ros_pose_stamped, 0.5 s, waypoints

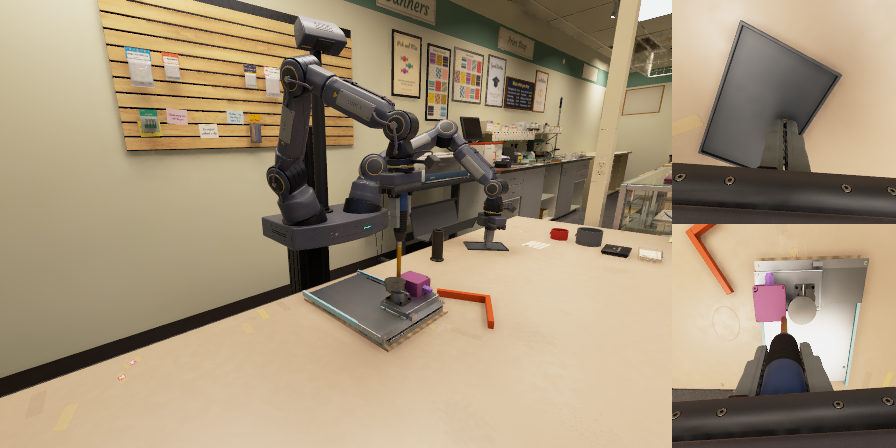R 513 -136 987, 1 0 -100, 11 -99 0, 32. L 443 462 778, -4 -6 -100, 89 -46 -1, 2. Base. Camera 997 -693 1163, -78 58 -24, 60 80 -4
right_pose: {position: {x: 0.5130, y: -0.1359, z: 0.9871}, orientation: {x: -0.998, y: -0.055, z: -0.003, w: 0.000}}
right_gripper: {position: 0.0318}
left_pose: {position: {x: 0.4430, y: 0.4621, z: 0.7782}, orientation: {x: 0.854, y: 0.519, z: -0.031, w: 0.014}}
left_gripper: {position: 0.0018}
base: {forward: 0.0000, left: 0.0000, turn_left: 0.000}

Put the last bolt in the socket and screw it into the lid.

right_pose: {position: {x: 0.5127, y: -0.1133, z: 1.0119}, orientation: {x: -0.998, y: -0.055, z: 0.002, w: -0.004}}
right_gripper: {position: 0.0220}
left_pose: {position: {x: 0.4567, y: 0.4163, z: 0.8159}, orientation: {x: 0.699, y: 0.715, z: -0.003, w: -0.016}}
left_gripper: {position: 0.0000}
base: {forward: -0.0001, left: 0.0001, turn_left: 0.000}
